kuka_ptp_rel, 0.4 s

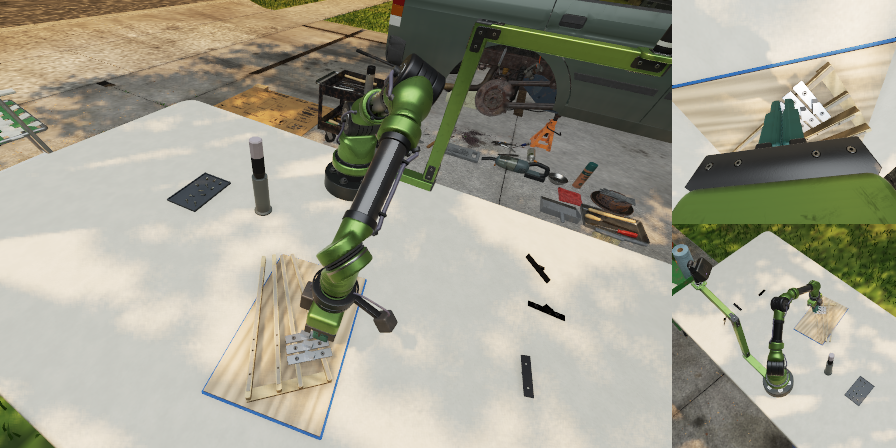R joints -42 51 -35 78 6 70 65, 485 170 43, 2 -8 -100, 98 18 1, 6. Camera 721 275 562, -66 -29 -69, -47 88 8

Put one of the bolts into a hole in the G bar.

PTP_REL {A1 -0.04, A2 -0.47, A3 -0.15, A4 0.09, A5 -0.34, A6 0.44, A7 -0.17}
GRIP(0.0)
